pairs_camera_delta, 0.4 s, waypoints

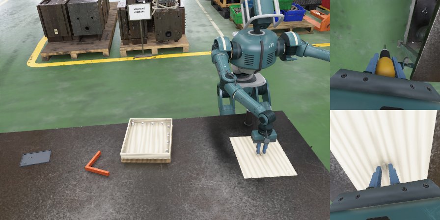R 491 210 1484, 4 83 55, -100 6 -1, 21. L 981 -7 1490, 4 84 55, -100 -2 10, 36. Base. Camera 1035, -4 -83 -55

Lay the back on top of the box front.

R: position x=+0 y=+9 z=+4 rotation rx=-0.3 ry=+0.0 rz=+0.1 grip=+10 | L: position x=+0 y=-1 z=+0 grip=-36 | base forward=+0 left=+0 turn_left=+0.0
